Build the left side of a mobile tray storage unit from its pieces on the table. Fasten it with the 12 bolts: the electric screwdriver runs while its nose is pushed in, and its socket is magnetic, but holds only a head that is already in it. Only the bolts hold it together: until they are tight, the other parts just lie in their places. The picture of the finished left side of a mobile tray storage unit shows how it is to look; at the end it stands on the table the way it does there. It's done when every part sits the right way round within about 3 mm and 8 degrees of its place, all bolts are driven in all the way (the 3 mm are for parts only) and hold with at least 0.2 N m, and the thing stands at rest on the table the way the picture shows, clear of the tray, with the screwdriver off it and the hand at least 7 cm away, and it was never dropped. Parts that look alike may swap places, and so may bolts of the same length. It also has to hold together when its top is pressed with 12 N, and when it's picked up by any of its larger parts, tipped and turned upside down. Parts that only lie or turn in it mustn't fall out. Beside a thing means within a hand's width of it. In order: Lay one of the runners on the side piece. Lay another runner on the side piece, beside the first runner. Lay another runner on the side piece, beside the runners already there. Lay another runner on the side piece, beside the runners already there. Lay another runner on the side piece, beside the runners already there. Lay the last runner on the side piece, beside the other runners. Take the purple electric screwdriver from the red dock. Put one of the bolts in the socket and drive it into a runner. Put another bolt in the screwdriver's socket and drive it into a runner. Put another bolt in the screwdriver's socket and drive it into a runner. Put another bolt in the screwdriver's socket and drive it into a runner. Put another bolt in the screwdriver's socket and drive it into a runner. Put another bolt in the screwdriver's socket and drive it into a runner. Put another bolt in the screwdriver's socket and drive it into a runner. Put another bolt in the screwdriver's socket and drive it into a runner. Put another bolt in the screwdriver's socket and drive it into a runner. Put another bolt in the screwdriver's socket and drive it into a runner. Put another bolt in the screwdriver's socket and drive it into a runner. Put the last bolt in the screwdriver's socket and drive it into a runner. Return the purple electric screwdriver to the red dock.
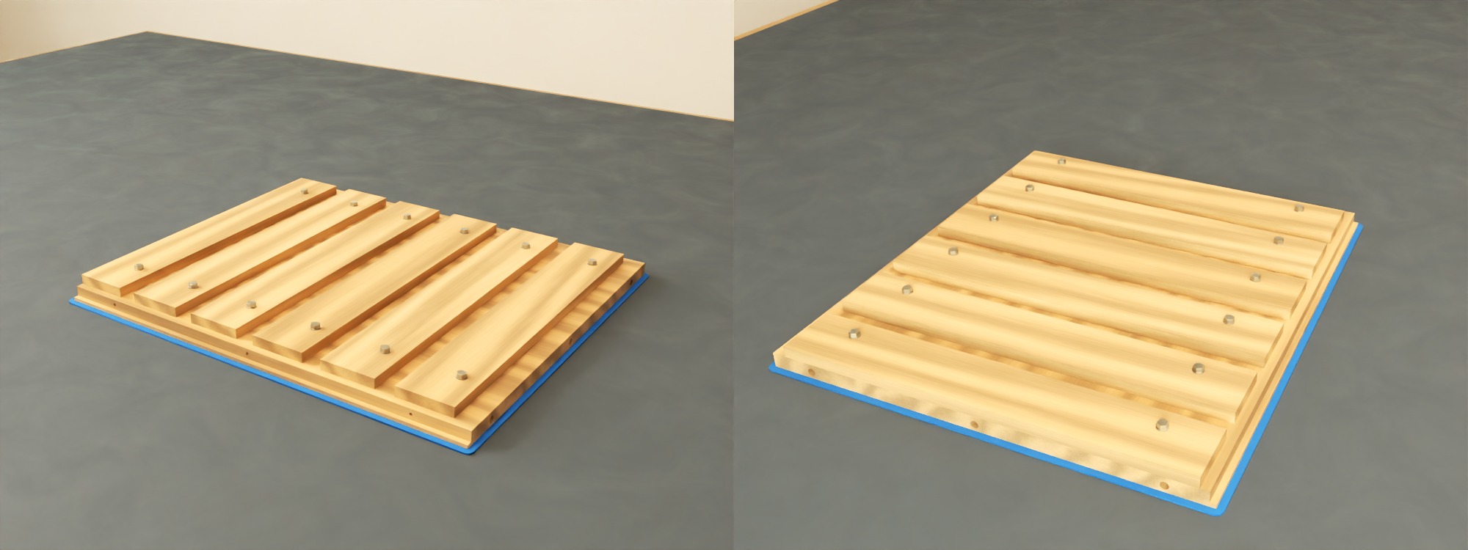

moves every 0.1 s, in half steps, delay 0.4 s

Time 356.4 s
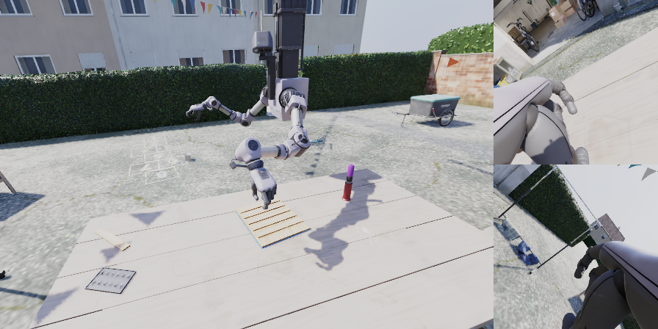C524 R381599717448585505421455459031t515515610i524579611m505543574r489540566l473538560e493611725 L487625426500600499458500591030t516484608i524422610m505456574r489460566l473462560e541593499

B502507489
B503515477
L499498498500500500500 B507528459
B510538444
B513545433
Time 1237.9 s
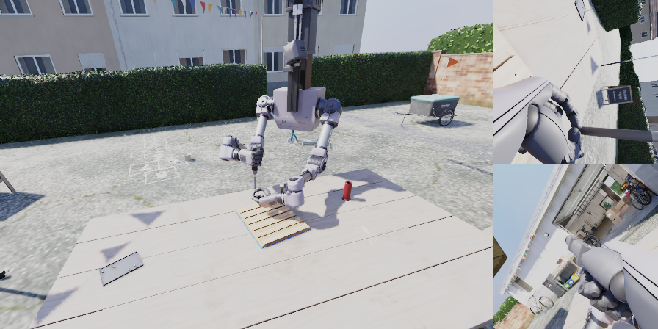C524 R517601504599497515515494401000t565595580i521535564m505532559r489529555l473539568e504631589 L500653502444485581573446541000t515458608i521448610m505456567r488459560l473461554e590638543

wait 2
L500500500
L500506500
L498512501
L500518500
L502518500
L502514499
L502510500
hold
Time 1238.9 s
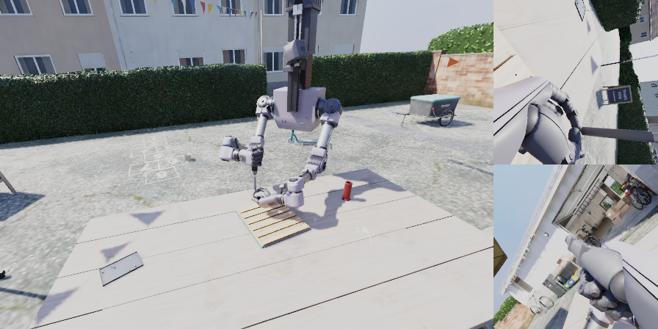C524 R517601504599497515515494401000t565595580i521535564m505532559r489529555l473539568e504631589 L500655502444485581574446541000t516459608i521449610m505456567r488459560l473461554e590638542

hold
hold
hold
hold
Lt501496498
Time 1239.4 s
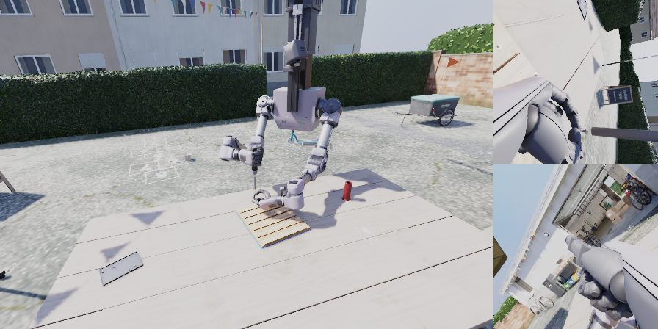C524 R517601504599497515515494401000t565595580i521535564m505532559r489529555l473539568e504631589 L500657502444485581573446541000t516459608i521448610m505456567r488459560l473461554e590638542

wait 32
Lt500496498
hold
hold
hold
hold
hold
hold
hold
hold
hold
hold
hold
hold
hold
hold
Lt502496499
R498490501498500500500 L498494500505498503500
R495476503495500495500 L499486498511496507500
R491454510489500487500 L497476497521492513500
R486434515484500480500 L493464496532488522500t502497498
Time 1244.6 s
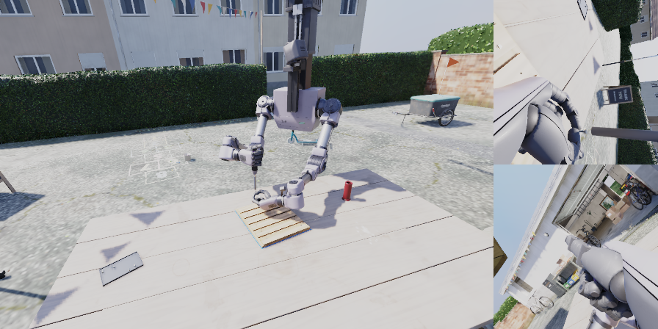C524 R517601504599497515515494401000t565595580i521535564m505532559r489529555l473539568e504631589 L500657502444485581573446541000t515458608i521448610m505456567r488459560l473461554e590638542

R483422519481500477500 L492458498539486526500
R483418519479500476500 L495456497541486526500
R486430515484500480500 L495464497534490523500
R489450510489500485500 L497474497525492516500
R493472502494500490500 L499484498514496510500
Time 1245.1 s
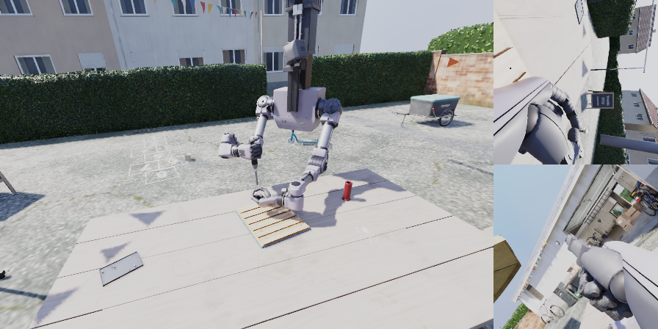C524 R514588507598485516514481403000t565595580i521535564m505532559r489529555l473539568e501631590 L499648501441460571578448536000t515458608i521448610m505456567r488459560l473461554e592640544

hold
R500498500
hold
hold
hold
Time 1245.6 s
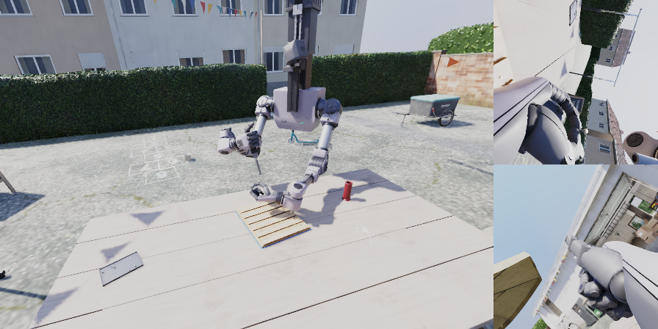C524 R512576509595476518511471405000t565595580i521535564m505532559r489529555l473539568e499630590 L499642500444441558582452531000t515458608i521448610m505456567r488459560l473461554e593642546

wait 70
Lt503496498
hold
hold
Li500504497
hold
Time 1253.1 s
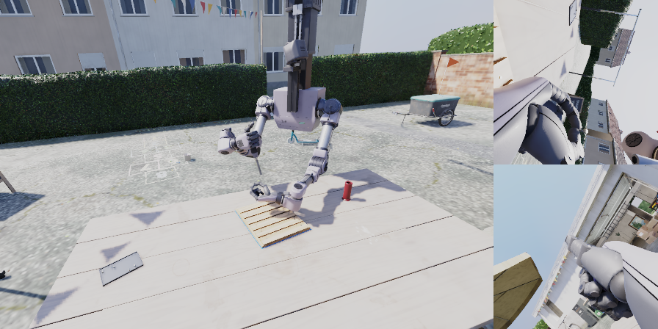C524 R512576510595475518511472405000t565595580i521535564m505532559r489529555l473539568e499630590 L499642500444441558582452531000t515458608i521448610m505456567r488459560l473461554e593642546

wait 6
R503508497501500504500 L500506500495500497500
R506520493504500509500 L502516500489500493500
R509538488511500515500 L502530500481504487500
R513556482516500520500 L504542501470506480500
R515572481519500525500 L504552501463506474500
R516576483518500527500 L505556503460508472500
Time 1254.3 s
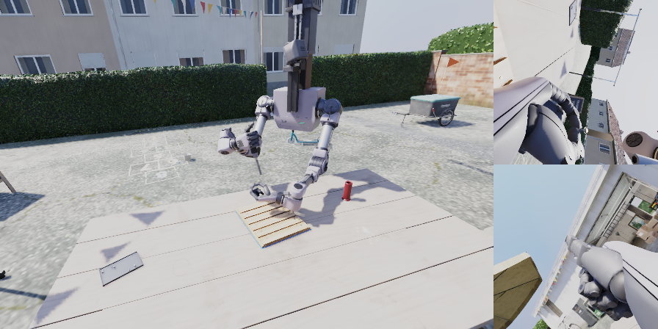C524 R512578509596477518511472405000t565595580i521535564m505532559r489529555l473539568e500630590 L499643500443443559581451532000t515458608i521448610m505456567r488459560l473461554e593642546

R514566487513500522500 L503546505465508475500
R507552489509500515500 L501532502470506480500
R504532493504500507500 L500516500481502487500
R501518496 L500504500
L500498500497500497500
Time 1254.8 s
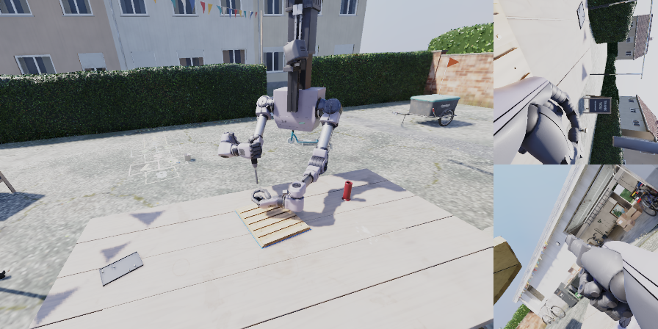C524 R516596505599493516515490402000t565595580i521535564m505532559r489529555l473539568e503631589 L500657502439478576573447543000t515458608i521448610m505456567r488459560l473461554e591640544

R500502500 L500498500
R500498500499500504500
Lt502497498
hold
hold
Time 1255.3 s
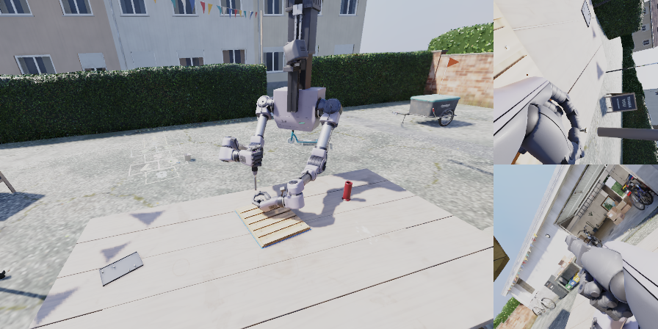C524 R517601504599495516515493401000t565595580i521535564m505532559r489529555l473539568e504631589 L500659502439489578570447548000t515458608i521448610m505456567r488459560l473461554e590640545

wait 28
Lt501496499i500503498
L500498498
L500498498498500501500
L500496498
L500498498496500499500
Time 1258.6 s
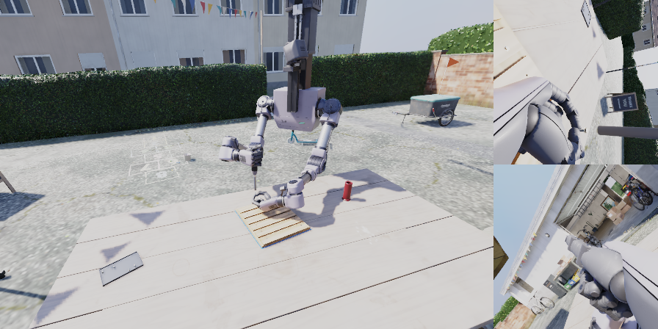C524 R517601504599496516515493401000t565595580i521535564m505532559r489529555l473539568e504631588 L500659502439489578570447548000t515458608i521448610m505456567r488459560l473461554e590640545

L500498498
L500496498498500500500
L500496498498500501500
L500498498496500501500
L500498498
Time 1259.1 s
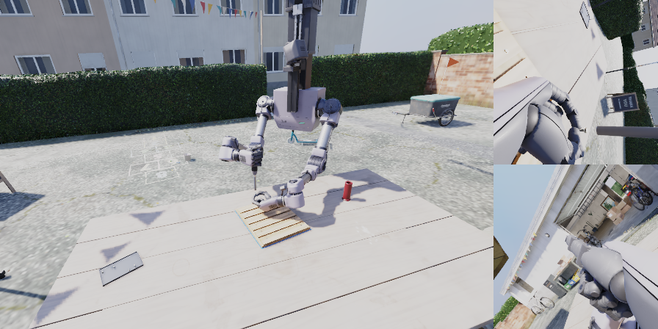C524 R517601504599496516515493401000t565595580i521535564m505532559r489529555l473539568e504631588 L500659501439491578570448549000t515458608i521448610m505456567r488459560l473461554e591640545

L500496498496500499500
hold
L500500500
hold
hold
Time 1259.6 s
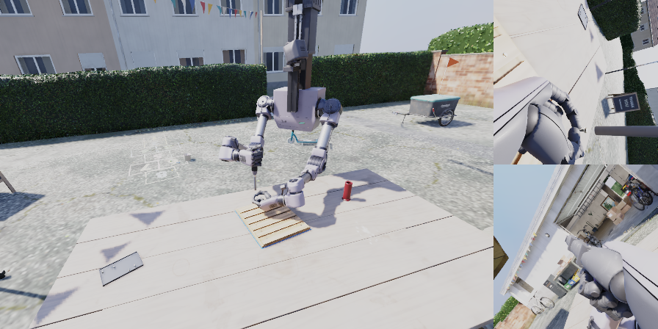C524 R517601504599496516515493401000t565595580i521535564m505532559r489529555l473539568e504631588 L500658501439493579570450550000t515458608i521448610m505456567r488459560l473461554e591640545

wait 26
L500498500
L500494500502500499500
L500490500
L500488500
L500490500
L500492500
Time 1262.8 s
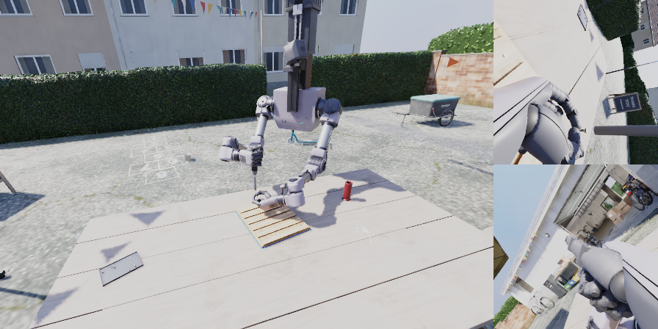C524 R517601504599496516515493401000t565595580i521535564m505532559r489529555l473539568e504631588 L500658501439493579570449550000t515458608i521448610m505456567r488459560l473461554e591640546

L500494500
L500496500
L500496500
L500496498
R500500500500500500500
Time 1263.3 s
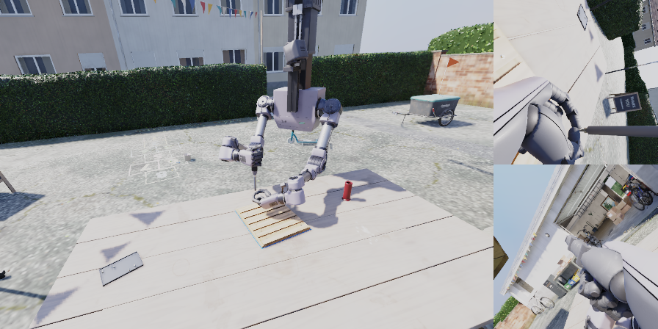C524 R517601504599496516515493401000t565595580i521535564m505532559r489529555l473539568e504631588 L500655501439493579570449550000t515458608i521448610m505456567r488459560l473461554e591640546

L500498500
hold
hold
hold
hold
